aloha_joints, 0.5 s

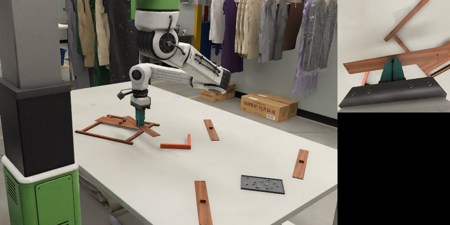R joints 3 62 -103 121 -120 94 -54, 465 287 88, 0 0 -100, 11 99 0, 7. Torso joints 449. Base. Camera -413 -954 644, 61 73 -32, 77 -64 3
[0.056, 1.090, -1.799, 2.104, -2.098, 1.636, -0.938, 0.07, 0.449, 0.000, 0.000, 0.000]

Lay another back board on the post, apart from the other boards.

[-0.349, 1.084, -1.700, 1.845, -2.074, 1.587, -1.195, 0.05, 0.448, 0.000, 0.000, 0.000]
